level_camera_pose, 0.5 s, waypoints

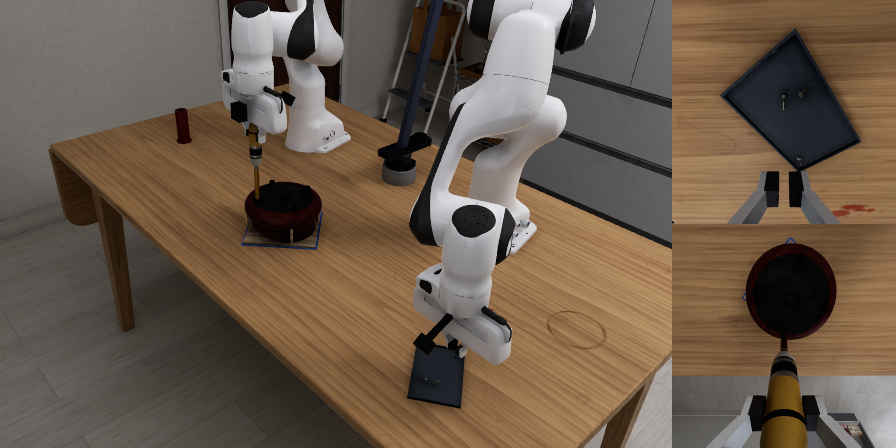R -170 586 1316, -2 100 -1, 66 0 -75, 30. L 244 790 847, 4 100 3, -64 0 77, 8. Camera 859, 1 53 85, 100 -3 0
R457646579498600499566500425030 L561698462504600503436500577008

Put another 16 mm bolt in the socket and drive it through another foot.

R457647579498600498566500425000 L561698462504600503436500577009
